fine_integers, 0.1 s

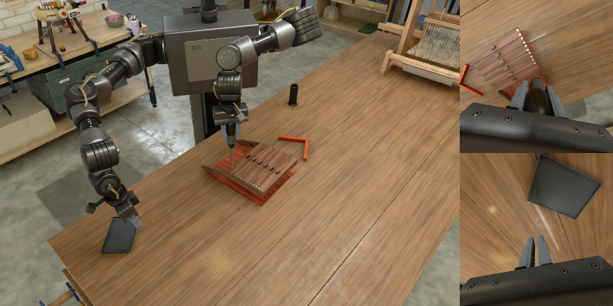R 641 -338 109, 2 24 -97, -93 -36 -10, 8. L 448 7 252, 0 0 -100, 0 -100 0, 35. Base. Camera 1377 -139 1008, -74 11 -66, 17 98 -3
64071,-33756,10910,-24262,16365,1790,796,44791,735,25249,-31396,2,3,3462,0,0,0

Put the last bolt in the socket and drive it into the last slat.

65153,-37137,10116,-22429,20806,881,898,44760,785,25150,-31388,-7,26,2464,3,1,-3
